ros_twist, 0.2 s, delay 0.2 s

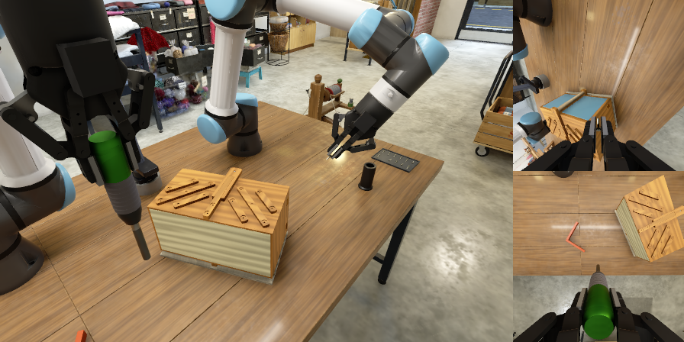R 555 -229 461, -1 1 -100, 0 100 1, 31. L 553 282 245, -43 -37 -83, 83 20 -52, 6. Camera 854 -306 619, -58 58 -57, 72 70 -3

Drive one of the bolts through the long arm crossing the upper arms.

right_twist: {linear: {x: 0.000, y: 0.000, z: 0.000}, angular: {x: 0.00, y: 0.00, z: 0.00}}
right_gripper: {position: 0.021}
left_twist: {linear: {x: 0.003, y: -0.203, z: 0.000}, angular: {x: -0.30, y: -0.37, z: -0.92}}
left_gripper: {position: 0.000}
